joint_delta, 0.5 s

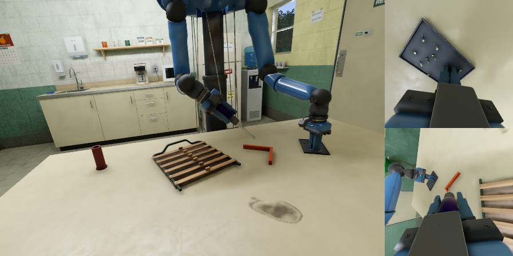R joints -7 4 96 47 -81 -19, 496 -2 194, 17 75 -63, 50 -62 -60, 40. L joints 21 13 67 -2 -79 81, 473 377 16, 0 4 -100, 98 21 0, 7. Torso joints 774. Base. Camera 1224 -130 412, -94 -4 -33, -2 100 -8

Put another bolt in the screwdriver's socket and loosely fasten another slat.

R501499501501499500490 L502499501504502497495 B500500500
